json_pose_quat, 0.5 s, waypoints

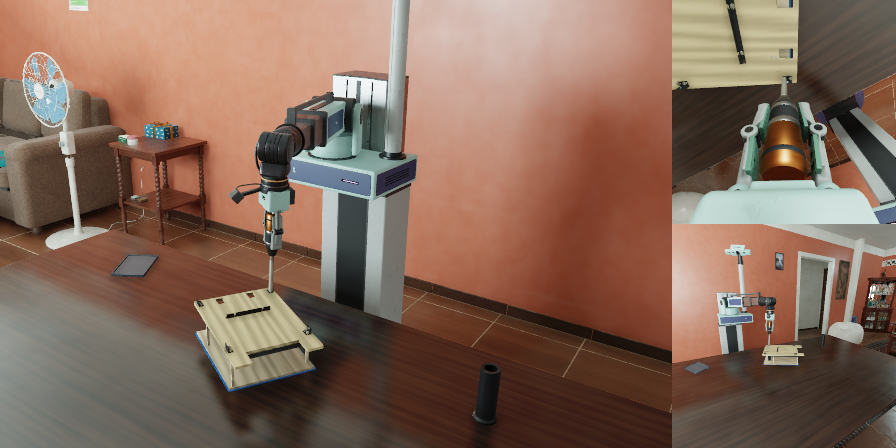R 629 222 227, -1 -6 -100, -48 -87 5, 34. Base. Camera 1729 1131 792, -78 -52 -35, -56 83 3
{"arm": {"position": [0.629, 0.222, 0.227], "rotation": [0.029, 0.968, -0.250, 0.005], "gripper": 0.034}, "base": [0.000, 0.000, 0.000]}

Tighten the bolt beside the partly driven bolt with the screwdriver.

{"arm": {"position": [0.629, 0.223, 0.223], "rotation": [0.031, 0.968, -0.250, 0.005], "gripper": 0.000}}
